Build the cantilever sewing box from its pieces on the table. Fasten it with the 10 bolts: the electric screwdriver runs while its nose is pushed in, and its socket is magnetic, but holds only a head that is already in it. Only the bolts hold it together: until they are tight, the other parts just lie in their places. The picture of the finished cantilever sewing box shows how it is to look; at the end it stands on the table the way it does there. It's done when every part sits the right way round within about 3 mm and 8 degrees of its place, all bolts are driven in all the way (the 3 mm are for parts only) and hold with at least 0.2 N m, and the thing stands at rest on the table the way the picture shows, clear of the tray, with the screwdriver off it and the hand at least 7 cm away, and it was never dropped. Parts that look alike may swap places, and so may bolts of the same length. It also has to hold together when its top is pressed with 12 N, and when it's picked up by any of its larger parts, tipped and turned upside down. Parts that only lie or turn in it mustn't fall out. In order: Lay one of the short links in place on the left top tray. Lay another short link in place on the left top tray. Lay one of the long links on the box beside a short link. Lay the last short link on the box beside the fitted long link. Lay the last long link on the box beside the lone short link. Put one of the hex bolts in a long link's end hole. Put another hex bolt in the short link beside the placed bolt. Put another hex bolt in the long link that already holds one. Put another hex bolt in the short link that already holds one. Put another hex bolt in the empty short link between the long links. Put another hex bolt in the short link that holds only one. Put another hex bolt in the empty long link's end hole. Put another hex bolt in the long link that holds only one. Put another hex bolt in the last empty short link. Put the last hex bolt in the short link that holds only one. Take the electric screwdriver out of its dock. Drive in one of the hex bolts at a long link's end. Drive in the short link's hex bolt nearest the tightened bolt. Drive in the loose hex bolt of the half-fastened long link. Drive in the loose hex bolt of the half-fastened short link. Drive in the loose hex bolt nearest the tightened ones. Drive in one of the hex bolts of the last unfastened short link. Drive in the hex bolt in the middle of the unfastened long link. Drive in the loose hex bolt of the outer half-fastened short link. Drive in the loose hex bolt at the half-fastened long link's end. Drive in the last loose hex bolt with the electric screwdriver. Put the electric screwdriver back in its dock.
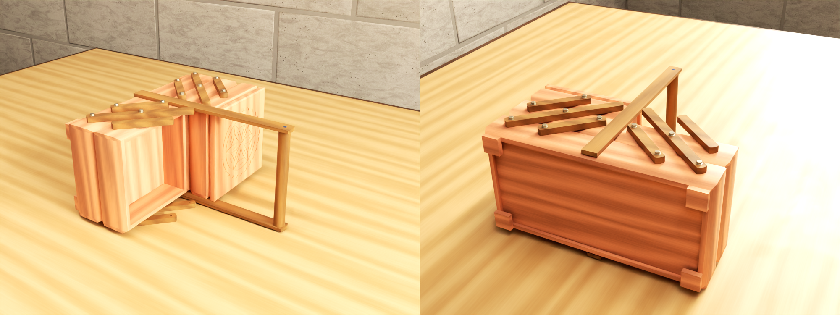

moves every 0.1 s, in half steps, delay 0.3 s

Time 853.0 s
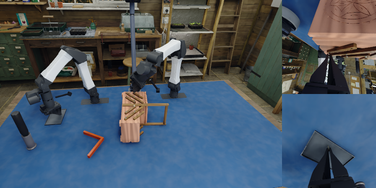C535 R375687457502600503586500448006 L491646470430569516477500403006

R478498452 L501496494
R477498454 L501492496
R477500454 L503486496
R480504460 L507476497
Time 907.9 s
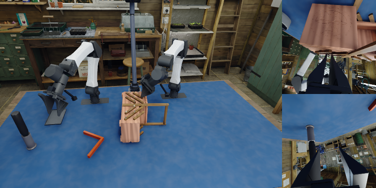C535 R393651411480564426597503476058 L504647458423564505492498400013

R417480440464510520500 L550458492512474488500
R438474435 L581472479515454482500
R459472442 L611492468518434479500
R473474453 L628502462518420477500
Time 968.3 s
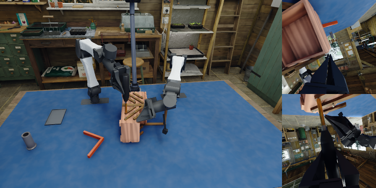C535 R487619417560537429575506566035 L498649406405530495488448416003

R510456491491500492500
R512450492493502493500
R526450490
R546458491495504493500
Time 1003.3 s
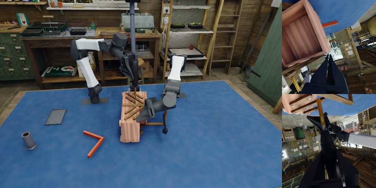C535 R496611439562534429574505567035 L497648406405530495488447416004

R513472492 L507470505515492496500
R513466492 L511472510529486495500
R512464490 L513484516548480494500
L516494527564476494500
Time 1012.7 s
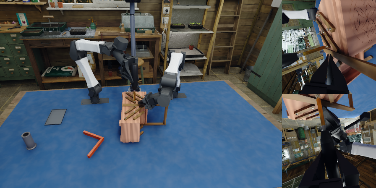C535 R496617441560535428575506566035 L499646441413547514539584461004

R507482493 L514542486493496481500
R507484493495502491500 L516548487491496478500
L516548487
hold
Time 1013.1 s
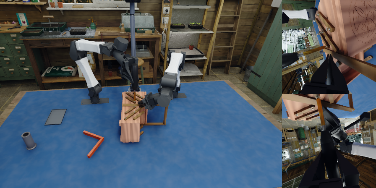C535 R496617441560535428575506565035 L499647441413547513539583461003

hold
hold
hold
hold
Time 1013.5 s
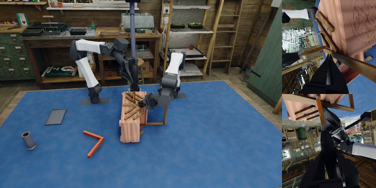C535 R496618440559536427576507565035 L499647441413547513539584462003

hold
hold
hold
hold
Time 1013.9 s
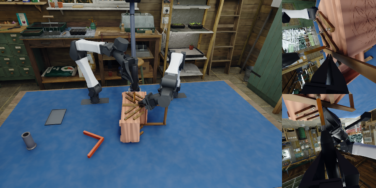C535 R496618440559536427576507565035 L499647441413547513539584462003

hold
hold
hold
hold
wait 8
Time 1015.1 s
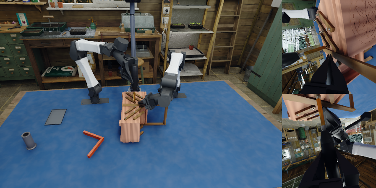C535 R496618440559536427576507565035 L499647441413547513539584462003

hold
R509482495
R504498499501500496500
R499520504505500505500
R492544509510500512500
R483568515517498521500
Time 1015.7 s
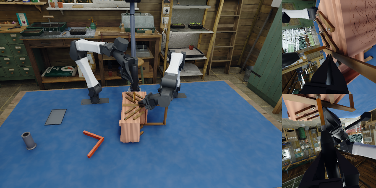C535 R496618440559536427576507565035 L499647441413547513539584462003

R481570515517498521500
R481566517517498521500
hold
hold
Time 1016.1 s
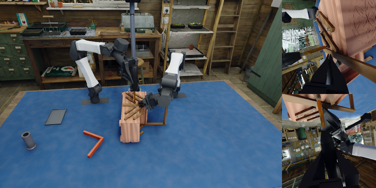C535 R496619440559536428576507565035 L499647441413547513539584462003

hold
hold
R481556519517498521500
hold
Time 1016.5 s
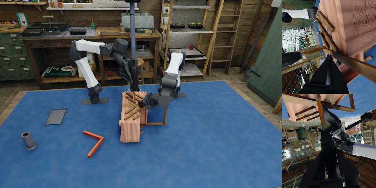C535 R496620440558537427576507565035 L499647441413547513539584462003

hold
hold
hold
R481556517
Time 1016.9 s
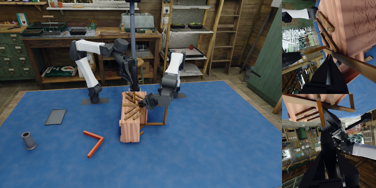C535 R496620440558537428576507565035 L499647441413547513539584462003

hold
hold
hold
hold
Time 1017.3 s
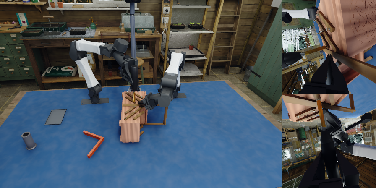C535 R496620440558537428576507565035 L499647441413547513539584462003

hold
hold
hold
hold
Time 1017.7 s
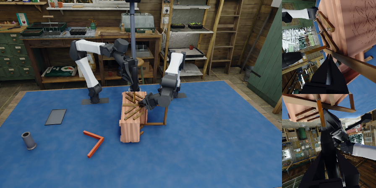C535 R496620440558537427576507565035 L499647441413547513539584462003

hold
hold
hold
hold
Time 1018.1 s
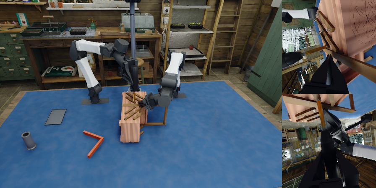C535 R496620440558537427576507565035 L499647441413547513539584462003

hold
hold
hold
hold
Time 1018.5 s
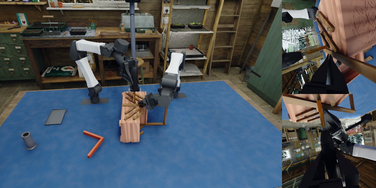C535 R496620440558537428576507565035 L499647441413547513539584462003

hold
hold
hold
hold
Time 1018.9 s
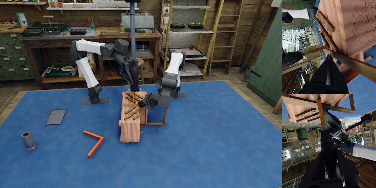C535 R496620440558537428576507565035 L499647441413547513539584462003

hold
hold
hold
hold
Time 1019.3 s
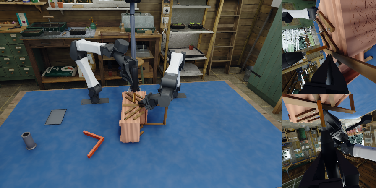C535 R496621440558537428576507565035 L499647441413547513539584462003

hold
hold
hold
hold
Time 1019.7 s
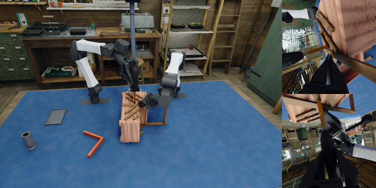C535 R496621440558537428576507565035 L499647441413547513539584462003

R481552519
hold
hold
hold
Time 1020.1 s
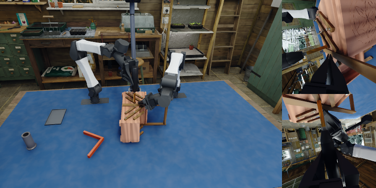C535 R496621440558537428576508565035 L499647441413547513539584462003

hold
hold
hold
hold
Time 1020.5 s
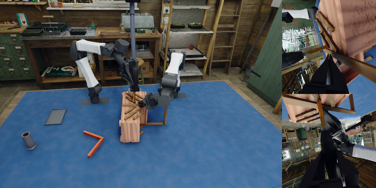C535 R496621440558537428576508565035 L499647441413547513539584462003

hold
hold
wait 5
R483540515512500514500
R492512509506500503500
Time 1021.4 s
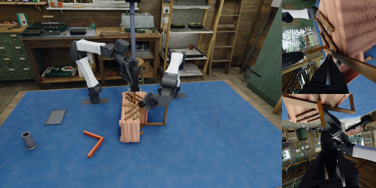C535 R496621440558537428576508565035 L499647441413547513539584462003

R502484502499502494500
R509460497494502485500
R513444492491502480500
R514440490489502480500
R514434490489502480500
R514438490
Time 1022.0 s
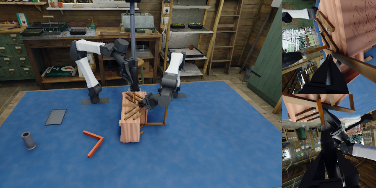C535 R496620440559536428576507565035 L499647441413547513539584462003

R512446492
R509456493
R512460498495498491500
R519456507495490493500
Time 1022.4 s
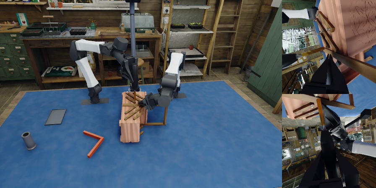C535 R496616440559534427576506565035 L499647441413547513539584462003

R535452522495476493500
R553460545495460495500
R565470559495450495500
R569478562495448493500
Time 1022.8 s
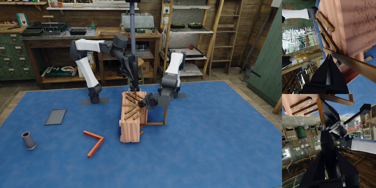C535 R497612440560532427576505565035 L499647441413547513539584462003

R560480553493454491500
R545478536492466488500
R533478520490478486500
R525476508
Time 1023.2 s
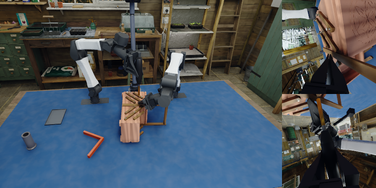C535 R503611447572534439563505577035 L499647441413547513539584462003

R522470502
R520464499
hold
R519458495
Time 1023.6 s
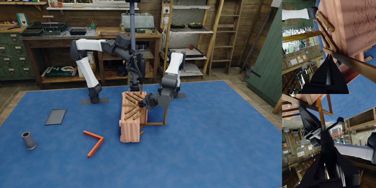C535 R506614452578536450552506585035 L499647441413547513539584462003

hold
hold
hold
hold
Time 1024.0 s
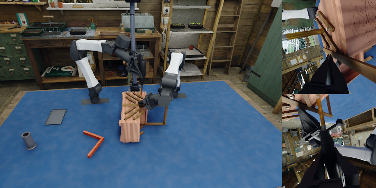C535 R507615453579536450551506586035 L499647441413547513539584462003

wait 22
R515460494
R517464493
R519468493
R519468493
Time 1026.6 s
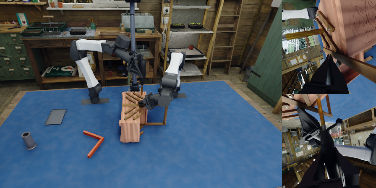C535 R507615453579535450551506586035 L499647441413547513539584462003

R519468495
R517464495
R515466492
R513466492490500484500
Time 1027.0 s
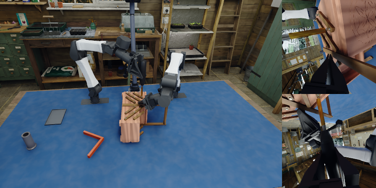C535 R507616453579536451551506586035 L499647441413547513539584462003

R513472492492500487500
R513476494494500487500
R511480494496500489500
R511482496
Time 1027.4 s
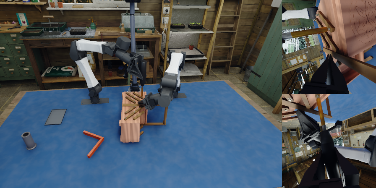C535 R508617453580535451551506586035 L499647441413547513539584462003

R511484496495500491500
hold
R511484496
hold
hold
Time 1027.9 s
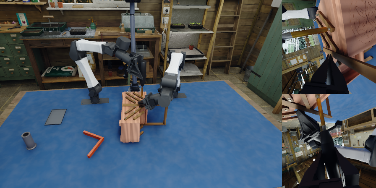C535 R508617453580535451550506586035 L499647441413547513539584462003

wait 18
R511484494497500491500
R507500497500500498500
R500526502505500507500
R490552509510500516500
R482576513514500525500
R477580514516500527500
hold
hold
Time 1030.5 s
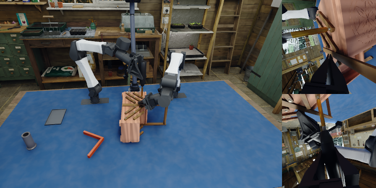C535 R508618453579536451550507586035 L499647441413547513539584462003

R475564516
hold
hold
hold
